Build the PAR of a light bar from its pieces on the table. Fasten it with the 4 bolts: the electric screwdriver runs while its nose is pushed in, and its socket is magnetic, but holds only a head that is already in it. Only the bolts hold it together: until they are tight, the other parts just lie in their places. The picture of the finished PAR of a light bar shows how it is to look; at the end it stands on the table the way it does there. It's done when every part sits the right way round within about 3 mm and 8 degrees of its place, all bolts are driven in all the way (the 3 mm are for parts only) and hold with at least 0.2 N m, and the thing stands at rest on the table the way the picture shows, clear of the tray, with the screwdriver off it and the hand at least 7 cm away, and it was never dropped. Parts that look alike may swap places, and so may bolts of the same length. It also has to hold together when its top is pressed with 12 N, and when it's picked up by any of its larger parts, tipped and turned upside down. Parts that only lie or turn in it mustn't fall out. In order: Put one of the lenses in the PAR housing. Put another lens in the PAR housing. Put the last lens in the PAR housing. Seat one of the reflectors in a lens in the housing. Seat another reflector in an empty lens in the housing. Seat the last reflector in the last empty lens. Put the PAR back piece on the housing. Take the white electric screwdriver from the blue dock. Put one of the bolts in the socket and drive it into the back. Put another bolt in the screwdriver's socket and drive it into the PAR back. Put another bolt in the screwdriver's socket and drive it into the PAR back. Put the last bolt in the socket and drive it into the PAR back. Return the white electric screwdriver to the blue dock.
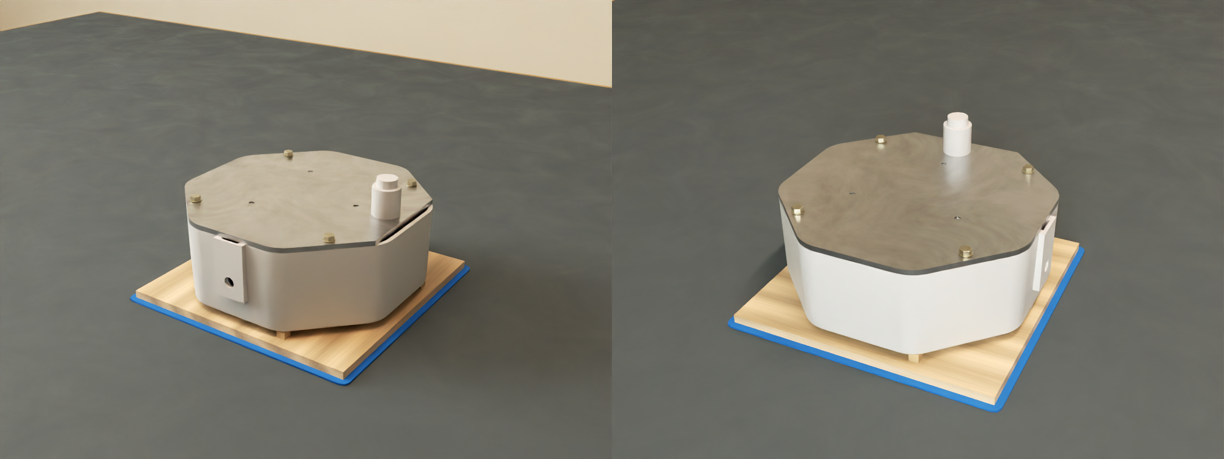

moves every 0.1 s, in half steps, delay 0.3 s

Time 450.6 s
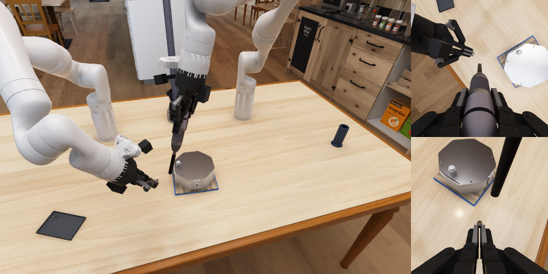C537 R468636372547578541569496428001e382532391 L485595385478596481537526589032e559514455

hold
hold
hold
hold
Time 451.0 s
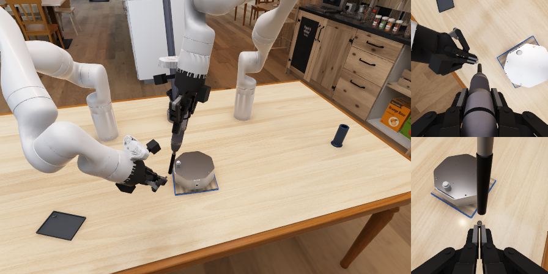C537 R473635373550575544567500426001e385535388 L485595385479596481537526589032e559514455

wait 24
R502498501
R504498501 L498498499
R507496503
R509496506 L498498499
R510494506
R509492506
